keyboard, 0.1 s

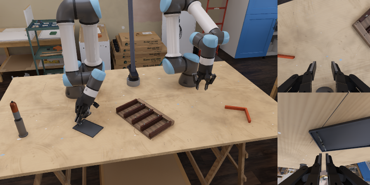R -330 802 1000, -42 81 -40, 70 1 -71, 10. L 377 663 1138, 0 100 0, -100 0 6, 40. Camera 1615, 1 53 85, 100 -1 0

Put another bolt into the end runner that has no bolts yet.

R> f1
